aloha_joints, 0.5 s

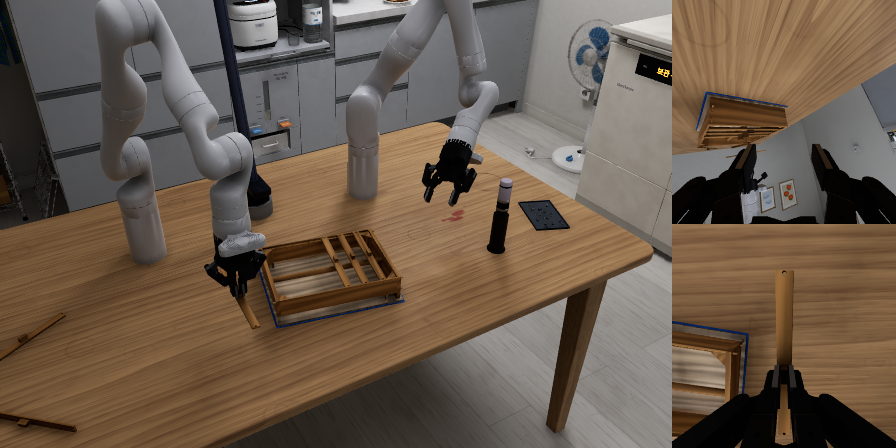R joints 9 29 -7 102 4 52 -20, 477 -223 143, -3 0 -100, -3 -100 1, 7. L joints -46 32 1 132 -66 60 -7, 410 351 160, 44 -67 -59, 88 44 17, 61. Camera 1466 -515 955, -74 39 -55, 48 88 -1
[-0.808, 0.551, 0.018, 2.300, -1.151, 1.040, -0.118, 0.71, 0.165, 0.504, -0.119, 1.774, 0.073, 0.900, -0.348, 0.08]

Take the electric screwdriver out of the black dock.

[-1.137, 0.827, 0.053, 2.180, -1.162, 1.325, -0.018, 0.71, 0.427, 0.522, -0.131, 1.746, 0.046, 0.907, -0.721, 0.00]
